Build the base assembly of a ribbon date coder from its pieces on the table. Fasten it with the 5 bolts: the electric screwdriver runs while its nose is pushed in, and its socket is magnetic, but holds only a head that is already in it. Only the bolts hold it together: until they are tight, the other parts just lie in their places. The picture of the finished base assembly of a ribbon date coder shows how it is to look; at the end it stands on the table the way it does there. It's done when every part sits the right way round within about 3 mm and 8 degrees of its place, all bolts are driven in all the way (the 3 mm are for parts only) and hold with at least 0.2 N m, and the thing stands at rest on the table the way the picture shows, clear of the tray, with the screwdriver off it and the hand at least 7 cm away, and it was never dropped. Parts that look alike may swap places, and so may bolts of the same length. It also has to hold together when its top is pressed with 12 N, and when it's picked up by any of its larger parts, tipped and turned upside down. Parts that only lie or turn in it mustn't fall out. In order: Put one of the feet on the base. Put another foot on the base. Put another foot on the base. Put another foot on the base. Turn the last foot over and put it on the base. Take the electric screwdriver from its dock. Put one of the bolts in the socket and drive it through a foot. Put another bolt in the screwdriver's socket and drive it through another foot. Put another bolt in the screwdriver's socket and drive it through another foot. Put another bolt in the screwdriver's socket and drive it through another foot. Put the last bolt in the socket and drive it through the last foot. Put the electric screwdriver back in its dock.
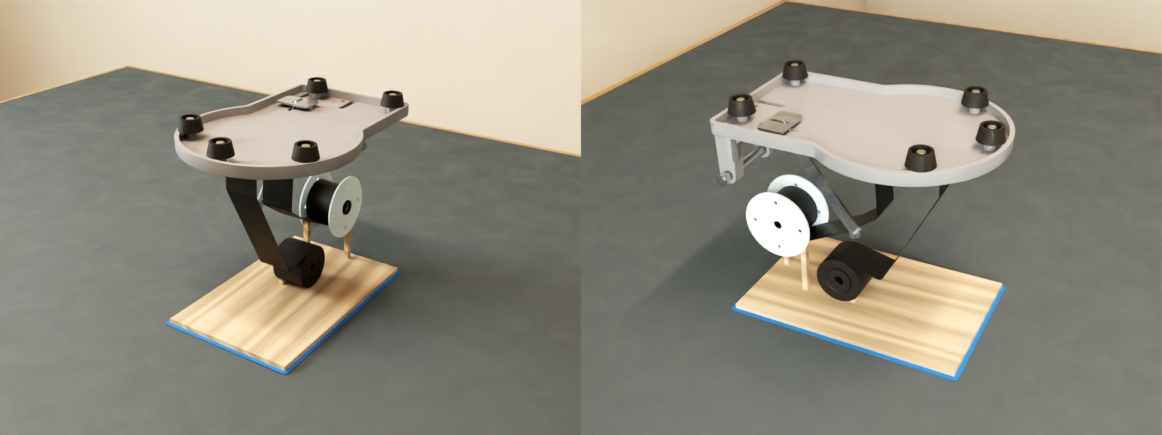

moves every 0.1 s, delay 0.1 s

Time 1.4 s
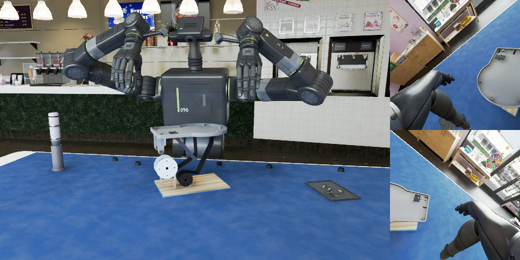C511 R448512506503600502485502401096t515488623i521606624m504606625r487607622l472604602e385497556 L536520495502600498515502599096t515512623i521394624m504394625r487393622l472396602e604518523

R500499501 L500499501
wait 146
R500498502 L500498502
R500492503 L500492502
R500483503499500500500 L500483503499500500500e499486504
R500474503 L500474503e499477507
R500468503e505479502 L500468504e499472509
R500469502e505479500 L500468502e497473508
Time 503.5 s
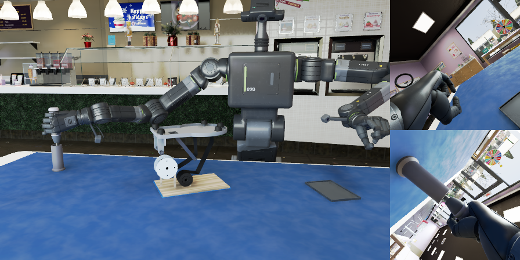C511 R355554539405511530471514405000t536563603i520536570m506534570r491530566l479529565e452551611 L636562481502569428500572569003t518466607i519440608m506456574r490460566l478461560e702509564

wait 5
R501499500
R501502500
R501504500
R501504500
R501504501
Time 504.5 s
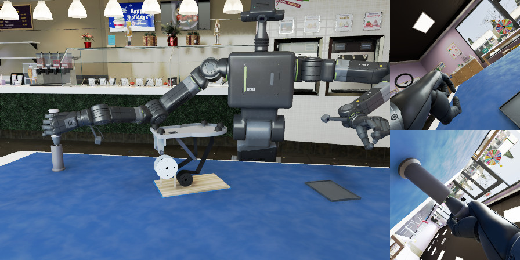C511 R355555539405511530471514405000t536563603i520536570m506534570r491530566l479529565e452552611 L636562481502569428500572569003t518466607i519440608m506456574r490460566l478461560e702509564

R501505501m499511490
R501505501
R501505500
R501497500
hold
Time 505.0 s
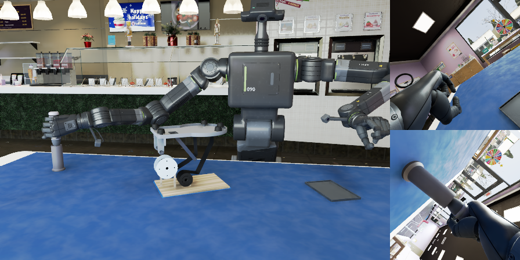C511 R355558539405511530471514405000t536563603i520536571m505534571r491530566l479529565e453553610 L636562481502569428500572569003t518466607i519440608m506456574r490460566l478461560e702509564

R502495501
Rr498514488
hold
hold
Rm500510489
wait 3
Ri500502498m500504496r500503496l500505493
Rt499494507i500498511m500504501r500503498
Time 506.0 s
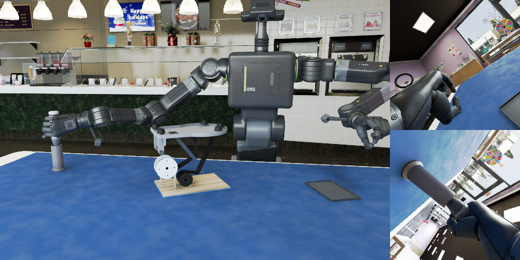C511 R355557539405511531471514405000t536563603i520536571m505534570r491530566l479529565e453553611 L636562481502569428500572569003t518466607i519440608m506456574r490460566l478461560e702509564

Rt496474519i501511539m500510525r499503511l500503499
Rt491449523i503543554m499532547r497524544l499508522
Rt483440514i504568540m499562548r494559553l495537540
R500498501t487453503i500555514m499554528r497571539l493567532
Rt488472497i499531498m500540507r499554511l496561512
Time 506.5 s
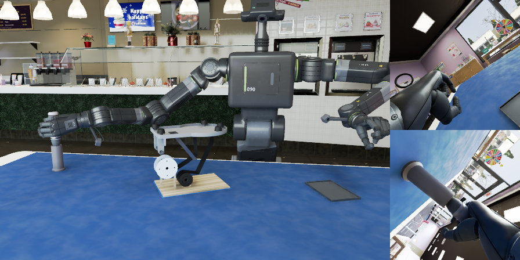C511 R355557539405511530471514405037t527517627i522575627m504564619r488552611l477539592e453553611 L636562481502569428500572569003t518466607i519440608m506456574r490460566l478461560e702509564

Rt493486497m500518500l498537494
Rr501508498l501513494
Rl500506497
R500499501l499504498
hold
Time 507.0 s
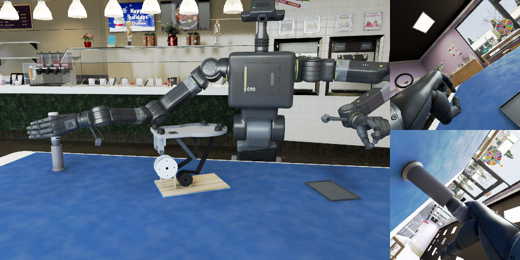C511 R355557539405511530471514405096t515488623i521605624m504606626r488606622l472603603e453553611 L636562481502569428500572569003t518466607i519440608m506456574r490460566l478461560e702509564

hold
R504499500
R510499498
R520499495
R529499491
R538499488
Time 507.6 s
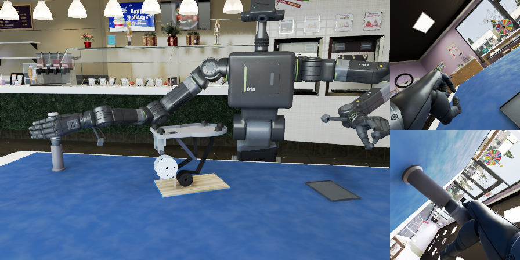C511 R359557538405511530471514405096t515488623i521605624m504606626r488607621l472604602e454554612 L636562481502569428500572569003t518466607i519440608m506456574r490460566l478461560e702509564

R544499486
R543499487
R539500488
R526500492
hold
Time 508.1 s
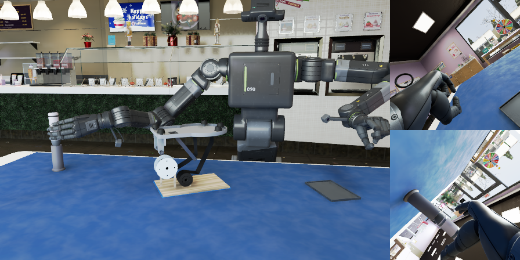C511 R379557533405511530472514405096t515488623i521605624m504606626r488607621l472604602e460561613 L636562481502569428500572569003t518466607i519440608m506456574r490460566l478461560e702509564

R502499499
hold
hold
hold
hold
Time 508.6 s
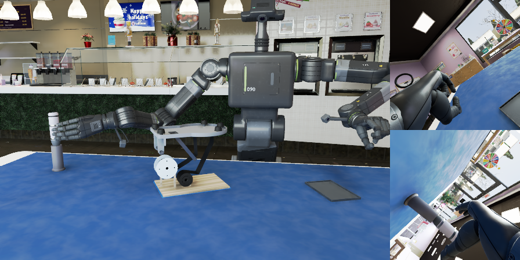C511 R382557532405511530472515405096t515488623i521605624m504606626r488607621l472604602e461562612 L636562481502569428500572569003t518466607i519440608m506456574r490460566l478461560e702509564

hold
hold
hold
hold
hold
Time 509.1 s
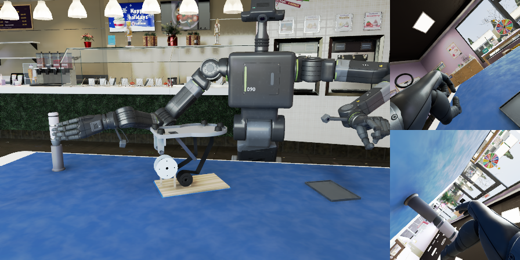C511 R382557532405511530472515405096t515488623i521605624m504606626r488607621l472604602e461562612 L636562481502569428500572569003t518466607i519440608m506456574r490460566l478461560e702509564

done
